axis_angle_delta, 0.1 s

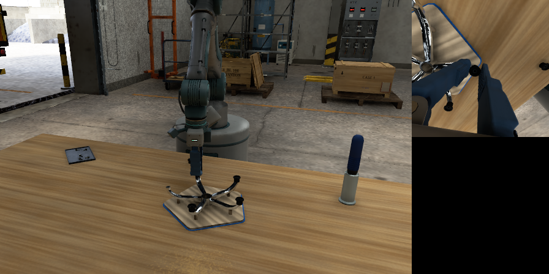R 498 98 823, -5 0 -100, -97 -25 5, 21. Base. Camera 1384 407 1265, -90 -28 -34, -31 95 1

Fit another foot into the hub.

position: 0.0 0.0 -0.3; rotation: -0.31 0.95 0.00 1.0; gripper: 0.0
base: 0.0 0.0 0.0
